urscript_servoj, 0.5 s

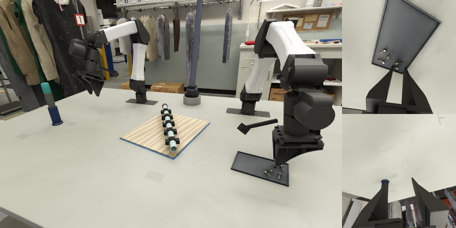R joints -23 -13 116 53 88 -4, 312 -402 127, 40 -13 -91, 31 95 0, 61. L joints -14 32 83 63 100 81, 459 382 31, -1 17 -99, -100 -8 0, 26. Camera 971 268 381, -84 -35 -41, -37 93 -4
servoj([-0.3960, -0.2332, 2.0223, 0.9264, 1.5339, -0.0768]) # right
rq_move(46) # right
servoj([-0.2383, 0.5602, 1.4452, 1.1081, 1.7381, 1.4056]) # left
rq_move(166) # left

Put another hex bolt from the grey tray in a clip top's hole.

servoj([-0.2383, 0.5746, 1.4818, 1.0640, 1.7381, 1.4163]) # left
